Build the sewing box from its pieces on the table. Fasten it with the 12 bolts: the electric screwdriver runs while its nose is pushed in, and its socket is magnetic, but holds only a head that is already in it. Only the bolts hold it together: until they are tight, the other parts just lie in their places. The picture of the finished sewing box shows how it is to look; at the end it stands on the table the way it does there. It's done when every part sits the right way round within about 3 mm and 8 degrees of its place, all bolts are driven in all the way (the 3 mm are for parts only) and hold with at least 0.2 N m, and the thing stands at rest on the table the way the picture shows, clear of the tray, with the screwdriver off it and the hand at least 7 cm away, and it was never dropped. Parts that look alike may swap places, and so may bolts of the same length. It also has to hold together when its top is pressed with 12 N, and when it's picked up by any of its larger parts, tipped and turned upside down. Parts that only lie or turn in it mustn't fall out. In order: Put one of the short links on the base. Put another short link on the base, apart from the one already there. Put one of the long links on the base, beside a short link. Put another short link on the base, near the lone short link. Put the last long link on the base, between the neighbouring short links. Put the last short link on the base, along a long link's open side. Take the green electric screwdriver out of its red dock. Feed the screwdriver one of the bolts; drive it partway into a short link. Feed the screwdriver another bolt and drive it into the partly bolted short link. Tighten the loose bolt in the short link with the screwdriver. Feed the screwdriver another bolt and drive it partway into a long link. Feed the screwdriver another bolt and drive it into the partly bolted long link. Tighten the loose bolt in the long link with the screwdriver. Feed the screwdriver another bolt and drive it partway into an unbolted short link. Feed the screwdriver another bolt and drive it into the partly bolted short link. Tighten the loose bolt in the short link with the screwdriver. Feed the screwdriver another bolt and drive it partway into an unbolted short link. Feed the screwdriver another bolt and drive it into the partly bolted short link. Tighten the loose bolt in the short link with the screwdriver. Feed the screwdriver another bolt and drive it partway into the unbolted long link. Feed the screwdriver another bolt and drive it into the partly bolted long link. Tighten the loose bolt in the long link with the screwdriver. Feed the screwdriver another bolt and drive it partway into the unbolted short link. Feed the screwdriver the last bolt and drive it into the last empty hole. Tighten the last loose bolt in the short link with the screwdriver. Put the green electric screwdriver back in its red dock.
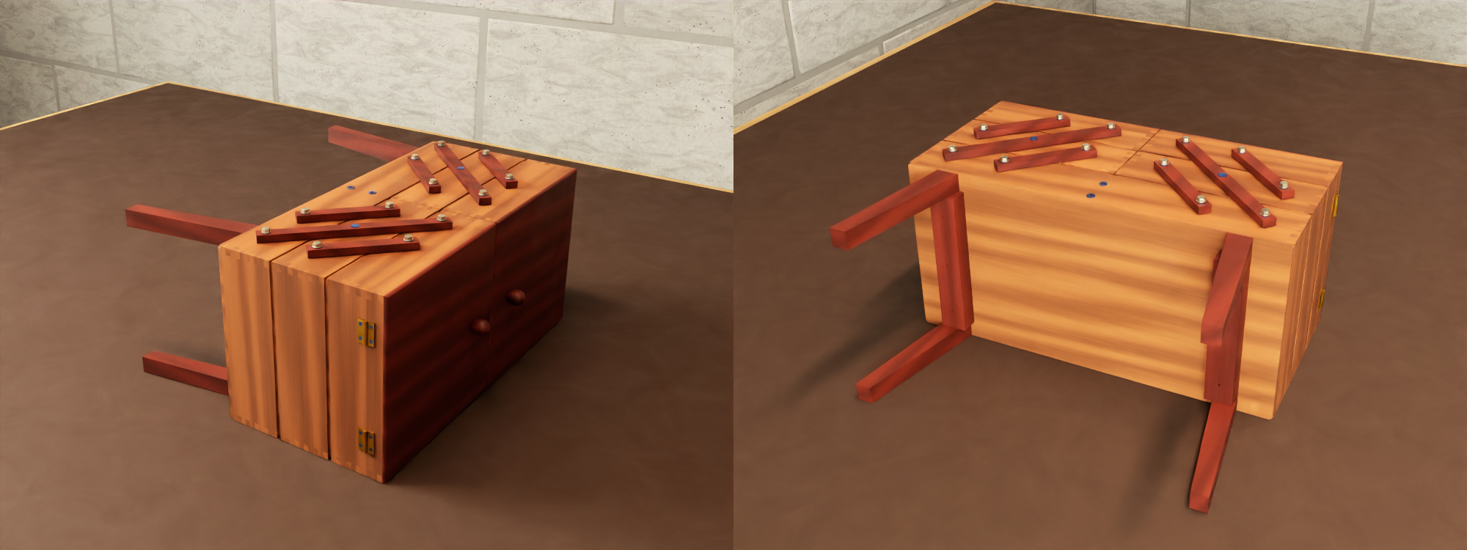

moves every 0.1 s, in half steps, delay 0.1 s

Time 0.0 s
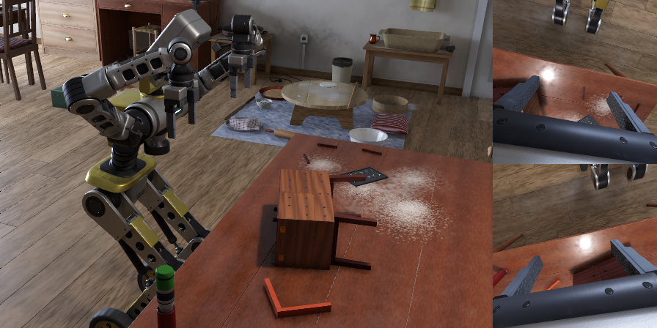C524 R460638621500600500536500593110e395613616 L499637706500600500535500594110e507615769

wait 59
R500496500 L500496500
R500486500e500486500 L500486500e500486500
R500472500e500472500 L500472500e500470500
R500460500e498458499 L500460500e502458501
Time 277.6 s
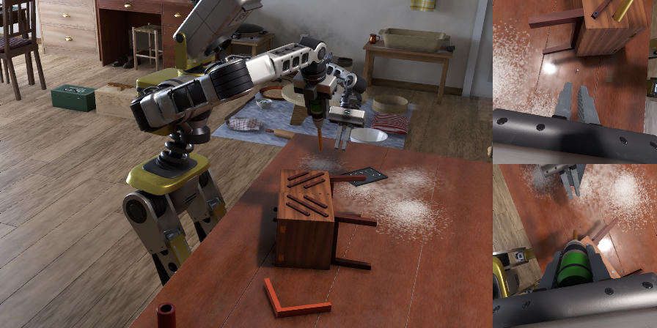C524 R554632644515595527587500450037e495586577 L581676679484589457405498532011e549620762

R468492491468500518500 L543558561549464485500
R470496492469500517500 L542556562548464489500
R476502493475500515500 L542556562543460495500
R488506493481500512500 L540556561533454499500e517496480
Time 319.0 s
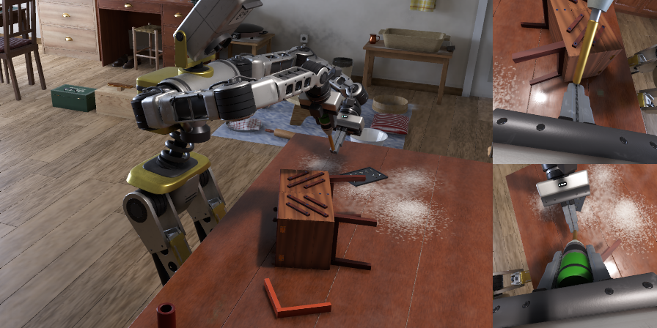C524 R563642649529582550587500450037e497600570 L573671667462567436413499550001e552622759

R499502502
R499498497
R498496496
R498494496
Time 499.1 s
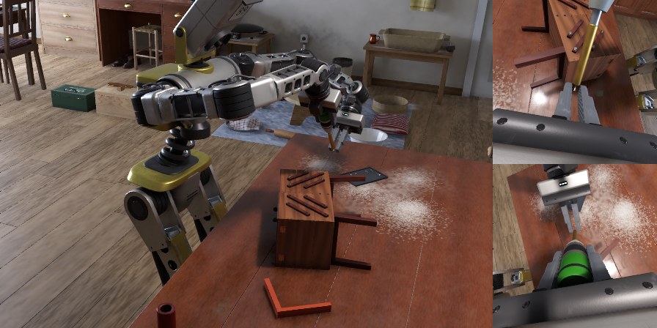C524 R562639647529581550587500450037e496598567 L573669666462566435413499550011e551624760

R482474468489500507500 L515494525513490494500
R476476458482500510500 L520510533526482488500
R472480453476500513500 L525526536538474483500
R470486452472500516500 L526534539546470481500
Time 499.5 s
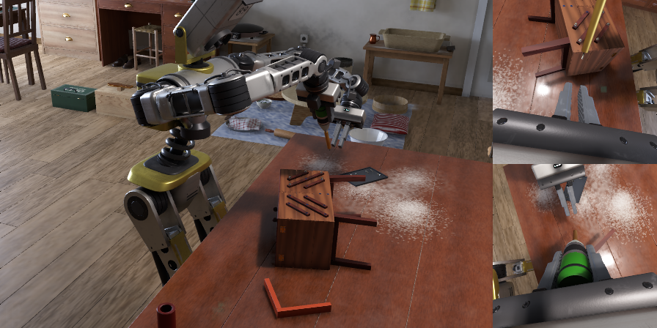C524 R558634640524588541587500450037e493592567 L576669672473576442409499541011e549622762

R470488452474500517500 L526534539551468481500
R470492452474500517500 L526534539553468485500
R469494454472500516500 L526532539553466490500
R470496457472500516500 L525532540551464493500
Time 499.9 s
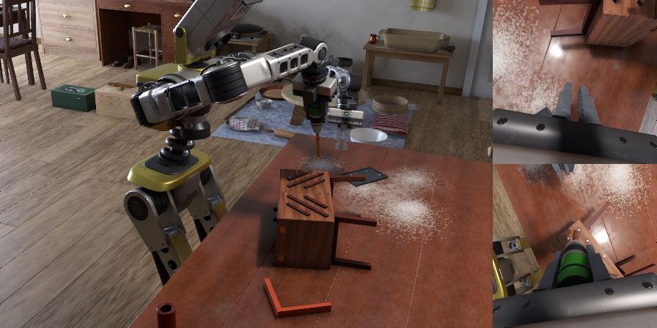C524 R552632629512597522587501450037e492586569 L582677681493595471402498518011e552622759

R471496455472500516500 L523530539545462494500
R478502459477500514500 L516526533532456498500
R487506467482500510500e498486511 L508522526516448500500
R497510477489500507500 L506516522506442501500
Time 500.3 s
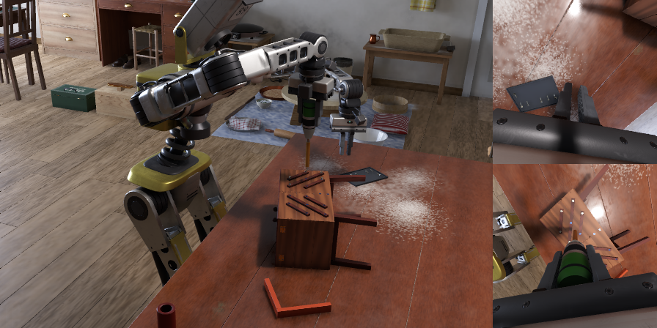C524 R546632620502600504586501450037e491583571 L586683688500600498401499487011e555623755

R505510487 L507512520503438499500e496496507
R507510492497500501500 L509512517500436500500
R506508494 L508512514500436500500
L506514513500436500500
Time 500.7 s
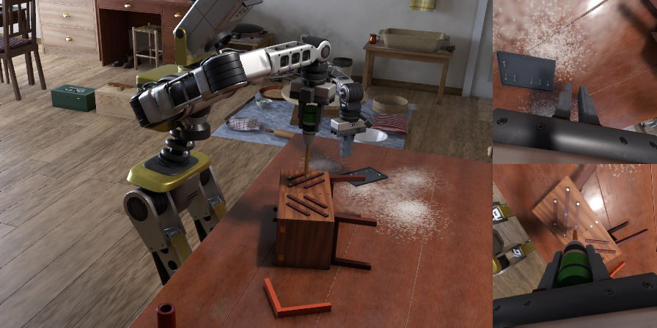C524 R547635618499600500587500450037e492584572 L588686692500600500417499444011e554623756

L506514513500436500500
L508514514500436500500
L507512516500436500500
L507512516500438500500
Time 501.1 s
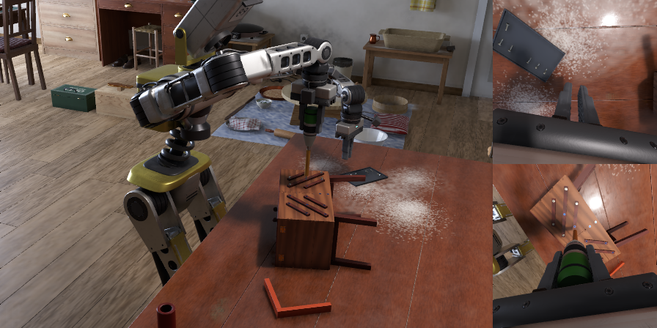C524 R547635617500600500586500450037e492584572 L589689695499600500452500412011e553624757

L507514516498438499500
L507516516498436499500
L506514517500436500500
L507514516500438500500e495496504
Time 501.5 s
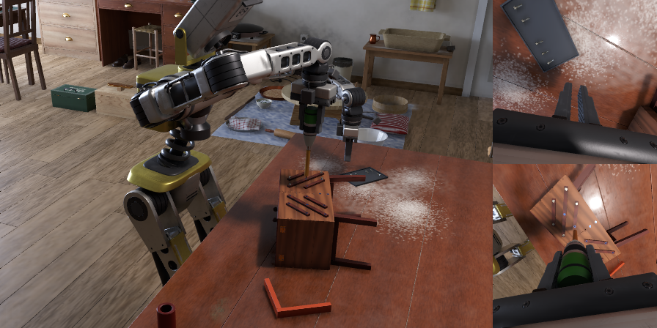C524 R547635617499600500586500450037e492584572 L591692699500600499498499400011e552625759

L505514515500440500500
L505514515500438500500
L508514514500436500500
L510512515500436500500
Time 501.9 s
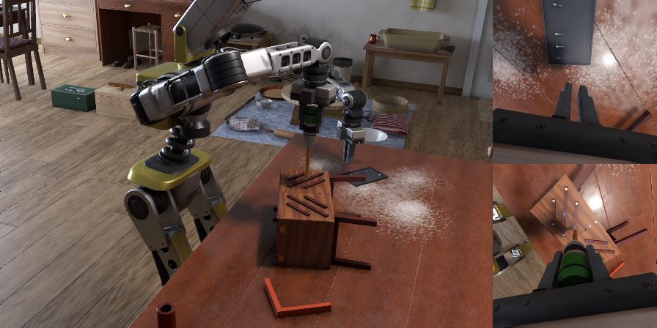C524 R547635617499600500586500450037e492583572 L592695702500600500543500410011e551624760

L508514514500438500500
L507514516500438500500
L508514514500436500500
L507516516500436500500
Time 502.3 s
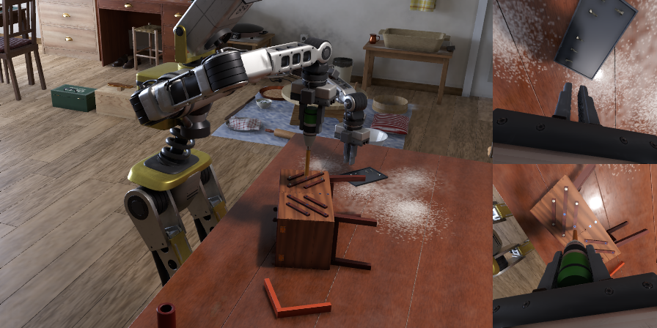C524 R547635617499600500586500450037e492583572 L594698705500600500580500439011e550625760

L507516516500436500500
L509514517500438500500
L508512514500440500500
L506514513500442500500
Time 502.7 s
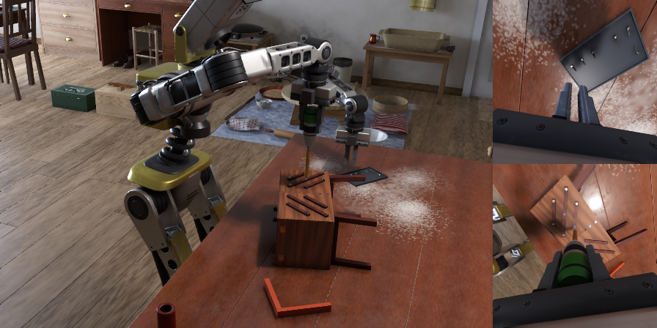C524 R547635617500600500586500450037e492583572 L595701709500600500598500482011e550626761

L506514510500446500500
L504518509500460500500
L503520507500478500500
L500516504500490500500e504496498
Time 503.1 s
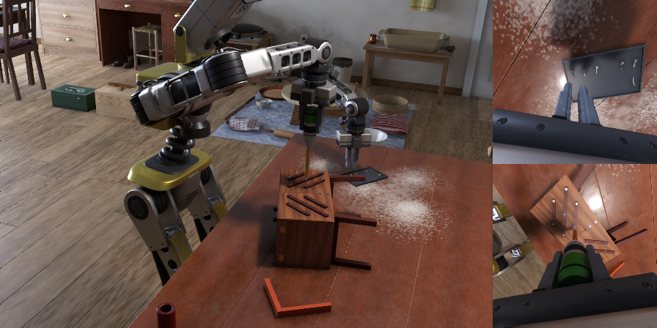C524 R547635617500600500586500450037e492583572 L596705711500600500599500517011e550627760

L498512499
hold
L500502500
hold
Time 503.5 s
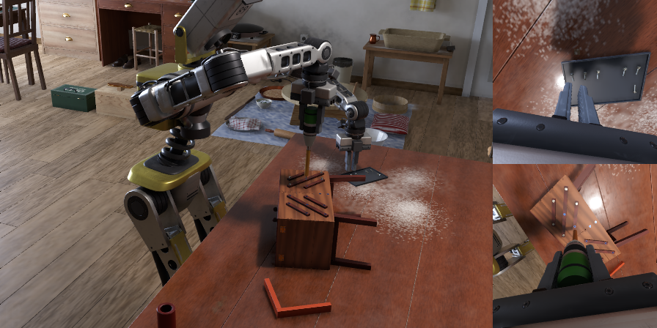C524 R547635617500600500586500450037e492583572 L596707711500600500598500519011e550626760

hold
hold
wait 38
R502504501
R502510504
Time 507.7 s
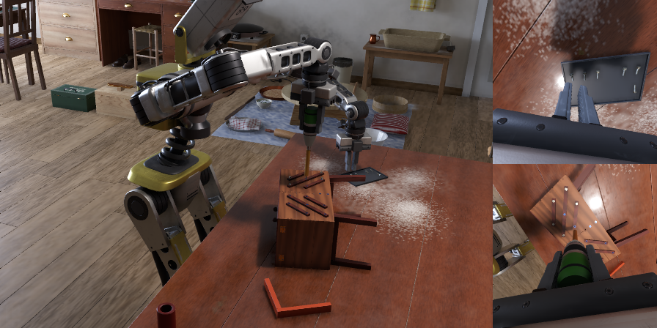C524 R548635617500600500586500450037e492583572 L596707711500600500598500519011e550626760

R503514507
R503516507
R502514504
R502510501
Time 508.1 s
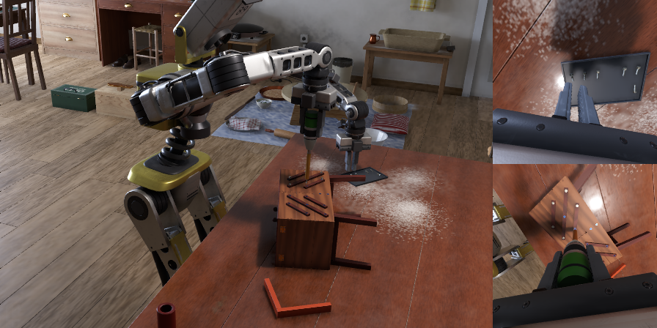C524 R548639619499600500586500450037e493585572 L596707711500600500598500519011e550626760

R501506503
R499504502
R500502500
hold
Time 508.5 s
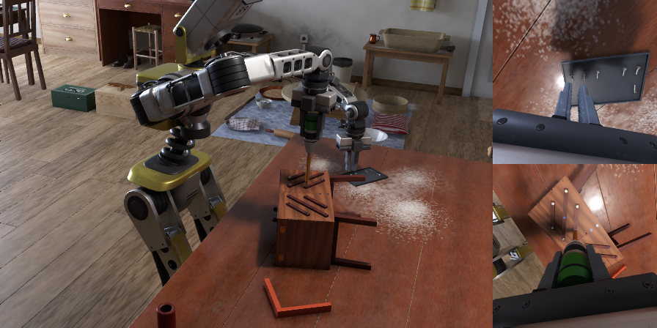C524 R548640619500600500586500450037e494585572 L596707711500600500598500519011e550626760

R500500500
R500500500
R500502500
hold
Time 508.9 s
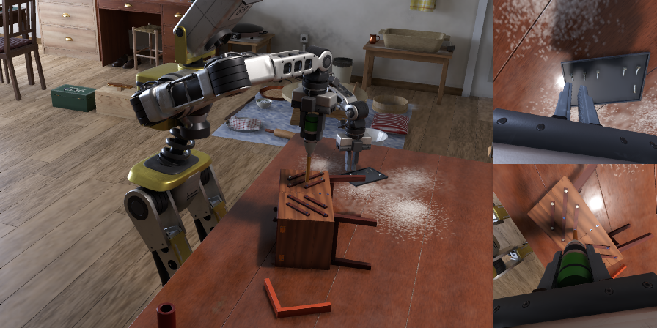C524 R548641619500600500586500450037e494586572 L596707711500600500598500519011e550626760

hold
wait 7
R499500502
R499502502
R497504501
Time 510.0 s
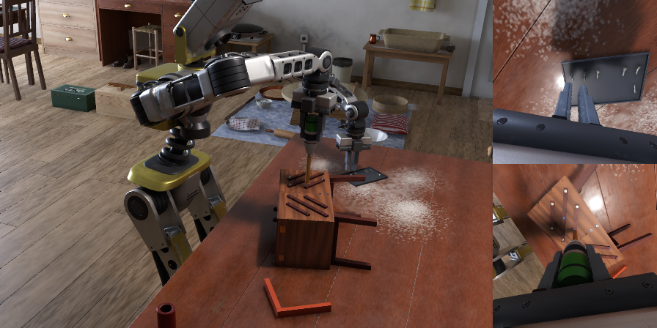C524 R548641619500600500586500450037e494586572 L596707711500600500598500519011e550626760

hold
R500502500
R499502502
R499502502
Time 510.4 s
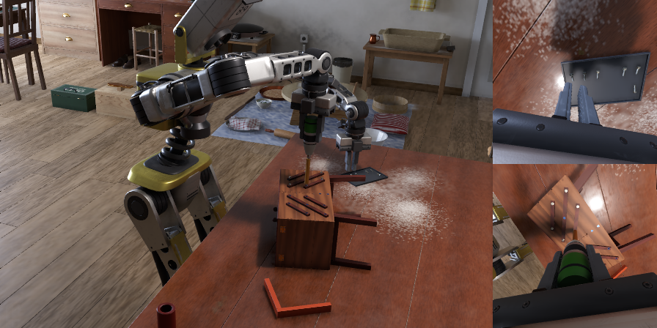C524 R548642619499600500586500450037e494586572 L596707711500600500598500519011e550626760

hold
R500502500
hold
hold
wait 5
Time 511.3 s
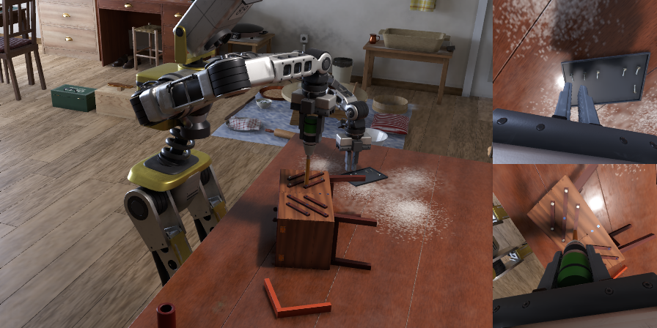C524 R548642619500600500586500450037e494586572 L596707711500600500598500519011e550626760

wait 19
R500504500 L500502500500498500503
R500508500 L500504500500494500500
R500510500 L500510500500486500495
R500510500 L500518500500478500500
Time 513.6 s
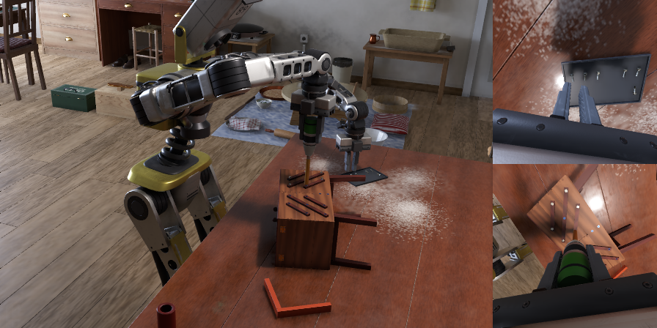C524 R548643619500600499586500450037e494586572 L596708711500600500597500524009e551627760

R500510500 L499522502500472500500
R500510500 L498522503500470500500
L501518503500474500500
L502514501500484500500
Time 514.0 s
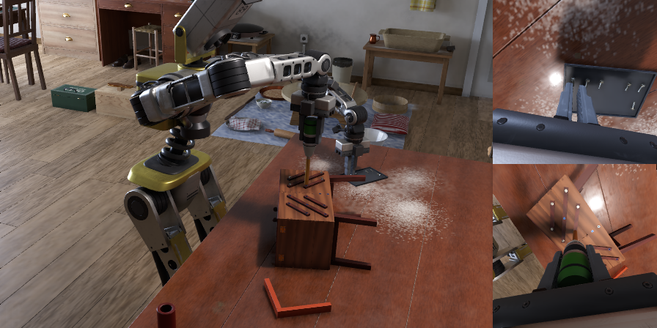C524 R548643619500600499586500450037e494587572 L596712711500600500590500543009e551628759

L500510500500492500500
L499508502500496500500
L499506502
L500506500
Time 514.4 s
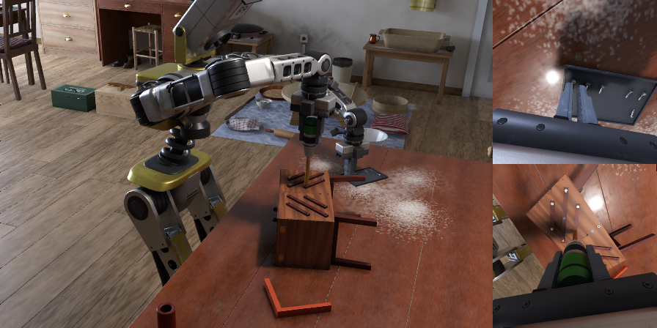C524 R548643619500600499586500450037e494587571 L596714712500600500588500547009e551629759

L500506500
hold
L500508500
hold
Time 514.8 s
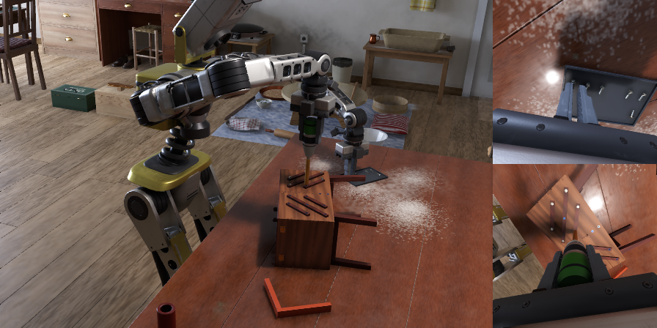C524 R548643619500600499587500450037e494587571 L596714712500600500588500547009e551629759

hold
hold
hold
hold
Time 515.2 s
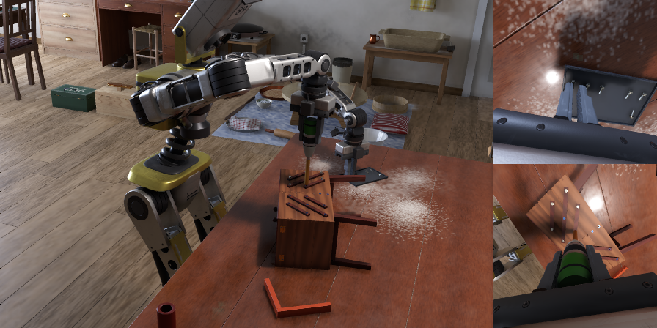C524 R548644619500600499587500450037e494587571 L596714712500600500588500547009e551629759

hold
hold
hold
hold
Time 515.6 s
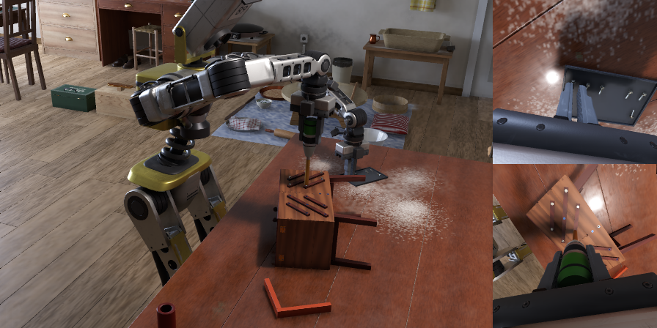C524 R548644619500600499587500450037e494587571 L596714712500600500588500547009e551629759

hold
hold
hold
hold
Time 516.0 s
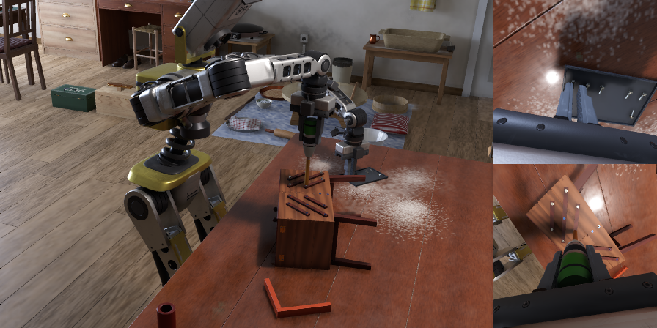C524 R548644619500600499587500450037e494587571 L596714712500600500588500547009e551629759

hold
hold
hold
hold
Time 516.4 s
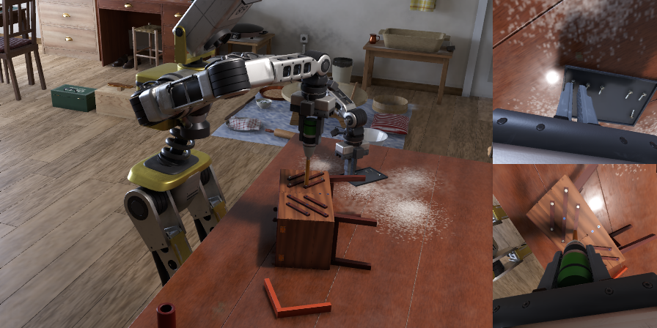C524 R548644619500600499587500450037e494587571 L596714712500600500588500547009e551629759

hold
hold
R500508500
R500512500
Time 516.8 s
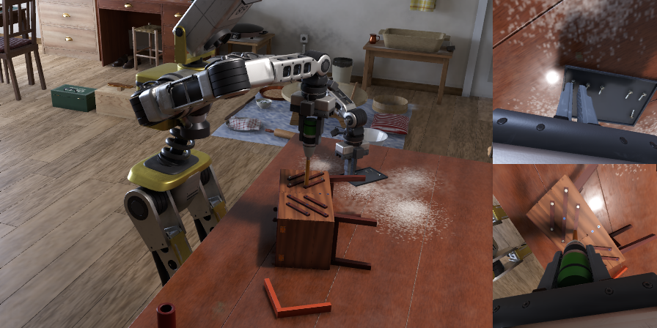C524 R548644619500600499587500450037e494587571 L596714712500600500588500547009e551629759

R502514501
hold
R500510500
R500510500
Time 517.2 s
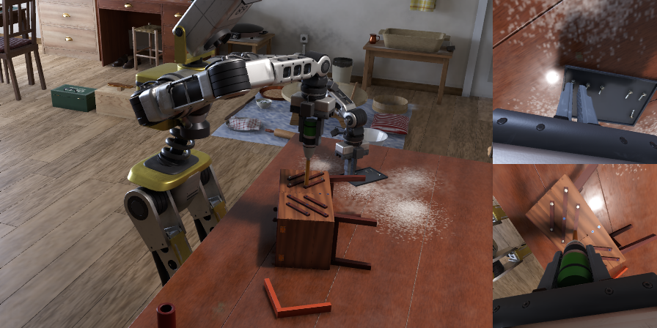C524 R548644619500600499586500450037e494587571 L596714712500600500588500547009e551629759

hold
R500510500
hold
R501510498
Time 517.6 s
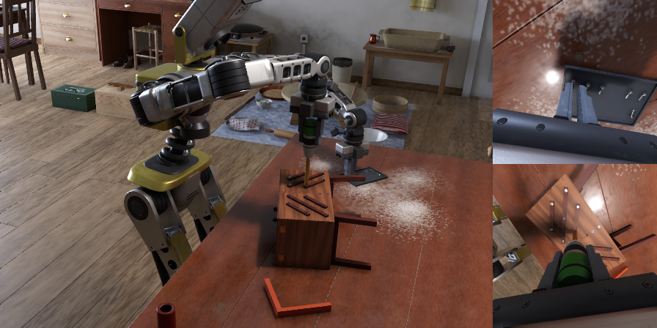C524 R548645619500600499586499450037e494587571 L596714712500600500588500547009e551629759

hold
hold
hold
R500510500
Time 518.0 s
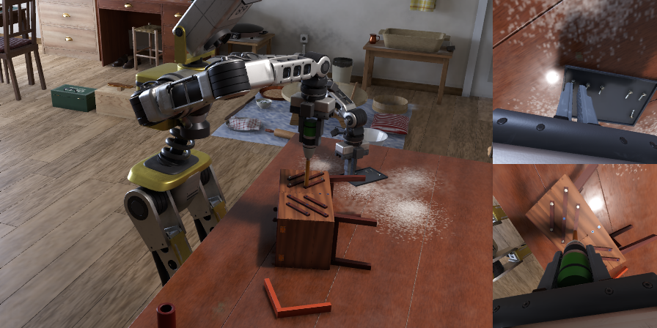C524 R548645619500600500587500450037e494587571 L596714712500600500588500547009e551629759

hold
hold
hold
hold
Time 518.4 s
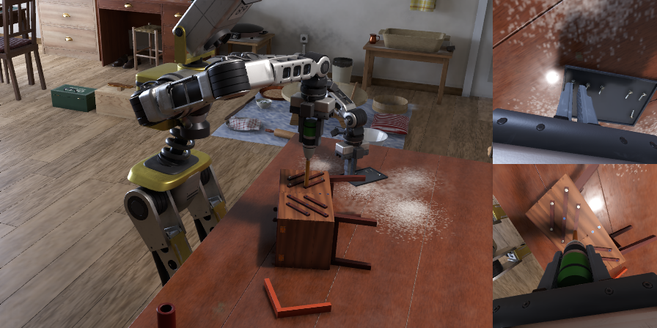C524 R548645619500600500587500450037e494587571 L596714712500600500588500547009e551629759

hold
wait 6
R500506500
R500500500
R500498500502494501500
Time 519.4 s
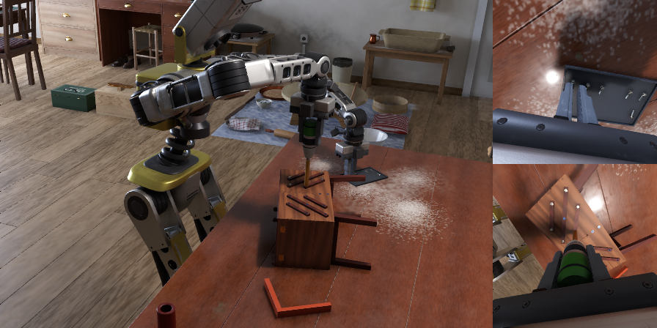C524 R548644619500600500587500450037e494587571 L596714712500600500588500547009e551629759

R503500499502488501500
R503494499501490503500
R503486499
R502482501
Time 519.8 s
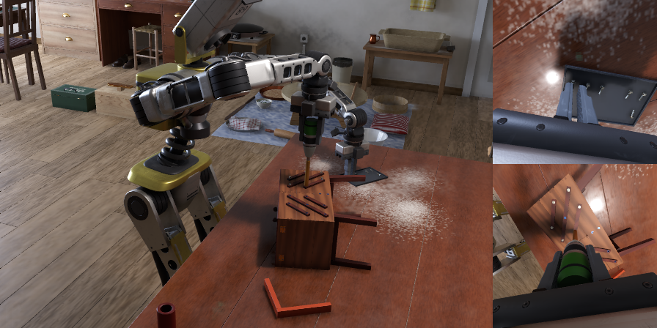C524 R548643619499600500589501455037e494587571 L596714712500600500588500547009e551629759

hold
hold
hold
hold
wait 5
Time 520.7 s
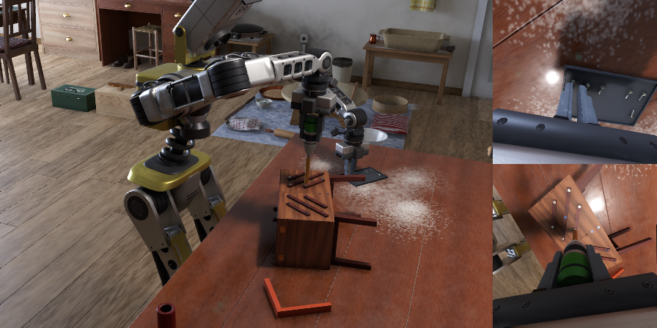C524 R548642619499600500589501455037e494587571 L596714712500600500588500547009e551629759

hold
R500498500
R502490501
R505482503
R514476511498502499500
R525474520498504499500
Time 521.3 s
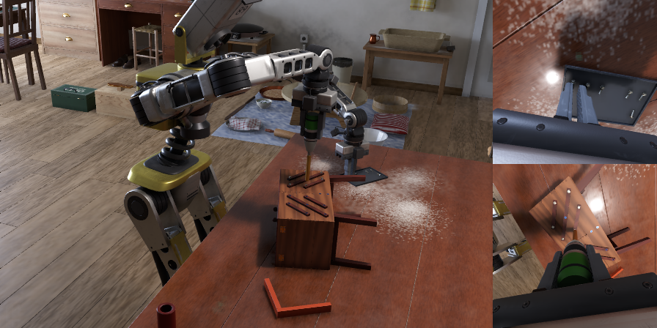C524 R549639620499600500589500455037e495586573 L596714712500600500588500547009e551629759

R540476531500506500500
R548482536500506500500
R542490532500506500500
R528494524
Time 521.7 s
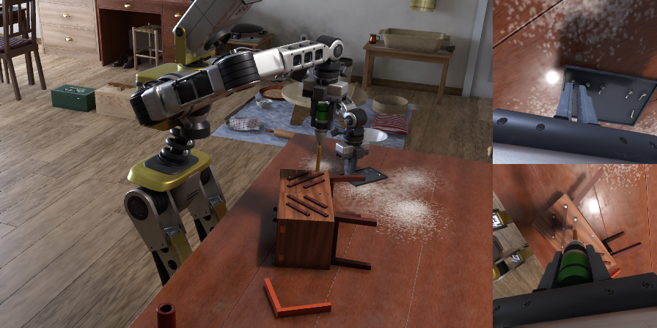C524 R558635626499600500587501451037e501585583 L596714712500600500588500547009e551629759

R514498511
hold
hold
hold
R502498501
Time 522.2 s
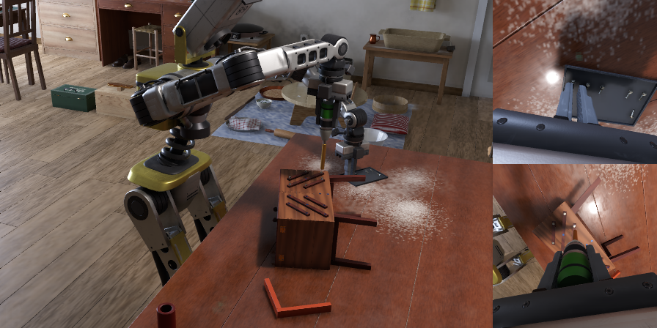C524 R560635628500600500587500450037e502586585 L596714712500600500588500547009e551629759

hold
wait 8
R500500500500496500500
R499506502500490500500
R501512503500480500500
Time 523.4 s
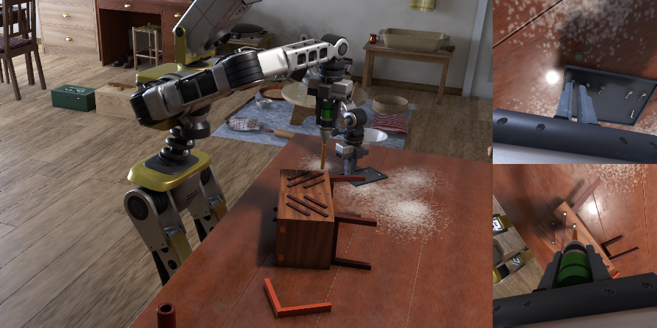C524 R559635628500600500588500453037e502586585 L596714712500600500588500547009e551629759

R502516504500470500500
R502518504500464500500
R501522505500462500500
R501520505500466500500
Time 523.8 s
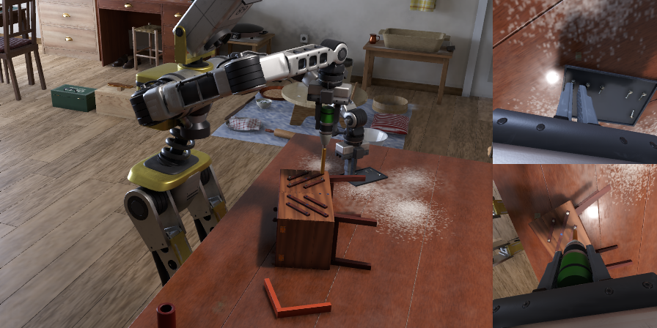C524 R560639629500600500597500477037e503589585 L596714712500600500588500547009e551629759

R502514504500476500500
R502508504500484500500
R502504504
R499502502
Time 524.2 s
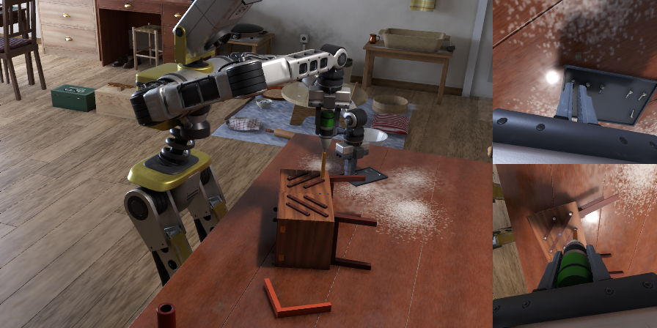C524 R560642630500600500599500490037e504591585 L596714712500600500588500547009e551629759

R497502501
R498502499500510500500
R504502498500524500500
R507500500500534500500
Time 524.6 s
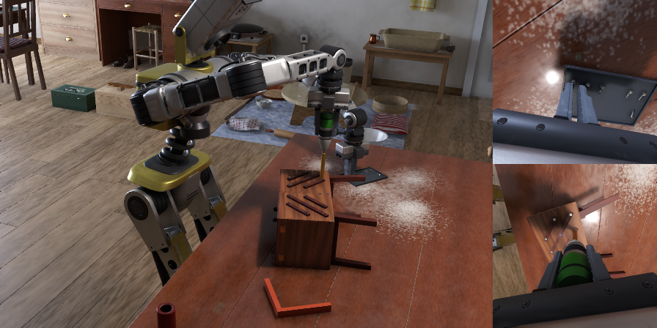C524 R560642629500600500598500482037e504591584 L596714712500600500588500547009e551629759

R505500503500536500500e500490512
R502500504500536500500
R498500499500538500500
R499502497500538500500
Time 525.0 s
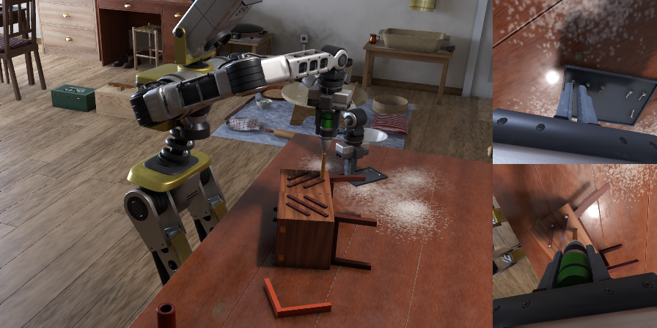C524 R560643630500600500589500455037e503589585 L596714712500600500588500547009e551629759

R501504498500536500500
R503504499499536502500
R503506499499538502500
R503508499499538502500
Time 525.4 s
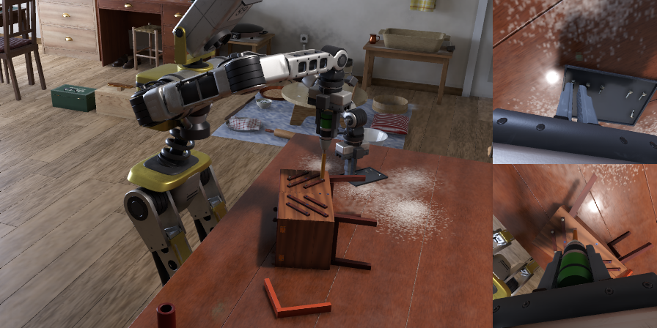C524 R560643629500600500573500432037e503588586 L596714712500600500588500547009e551629759

R502508501499536502500
R500504500499528502500
R500502500500514500500
R500500500
